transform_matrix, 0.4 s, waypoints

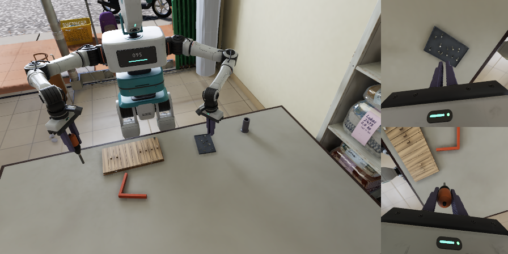R 552 -338 1013, 0 1 -100, 87 -50 0, 38. L 454 322 832, -1 4 -100, -83 -56 -1, 9. Base. Camera 1398 -36 1761, -73 18 -66, 26 97 -2
right matrix: 0.498 0.867 -0.002 0.552 0.867 -0.498 0.006 -0.338 0.004 -0.004 -1.000 1.013; gripper: 0.038
left matrix: 0.557 -0.831 -0.014 0.454 -0.830 -0.557 0.040 0.322 -0.041 -0.010 -0.999 0.832; gripper: 0.009
base: 0.000 0.000 0.000

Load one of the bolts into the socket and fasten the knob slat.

right matrix: 0.498 0.867 -0.002 0.552 0.867 -0.498 0.005 -0.338 0.003 -0.004 -1.000 1.014; gripper: 0.028
left matrix: 0.976 -0.216 -0.008 0.457 -0.216 -0.976 0.015 0.306 -0.011 -0.013 -1.000 0.823; gripper: 0.010
